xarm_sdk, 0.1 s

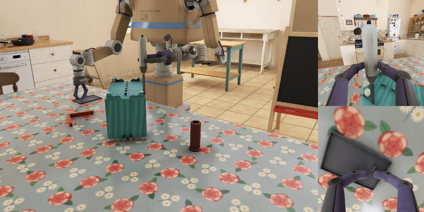R 416 -299 13, 0 0 -100, 93 36 0, 10, tips 0 -13 130, 0 13 130. L 518 316 322, 98 -20 -3, -20 -98 0, 23, tips 0 21 145, 0 -19 146. Base. Camera 1268 1015 494, -72 -61 -33, -64 77 -1
right.set_servo_cartesian([416.1, -298.8, 12.6, 179.9, -0.2, 111.1])
right.set_gripper_position(69)
right.move_thumb(0.0, -13.5, 129.9)
right.move_index(0.0, 13.4, 130.4)
left.set_servo_cartesian([517.9, 316.5, 322.1, -173.4, -88.4, -18.1])
left.set_gripper_position(157)
left.move_thumb(0.0, 20.5, 145.0)
left.move_index(0.0, -19.4, 146.1)
base.move(0.0, 0.0, 0.0)

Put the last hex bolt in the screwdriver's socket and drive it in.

right.set_servo_cartesian([416.2, -298.7, 12.5, 179.9, -0.2, 111.1])
right.set_gripper_position(72)
right.move_thumb(0.0, -14.1, 130.6)
right.move_index(0.0, 13.5, 130.4)
left.set_servo_cartesian([517.4, 316.2, 315.9, -177.6, -87.7, -14.0])
left.set_gripper_position(57)
left.move_thumb(0.0, -4.6, 134.0)
left.move_index(0.0, 19.5, 123.7)
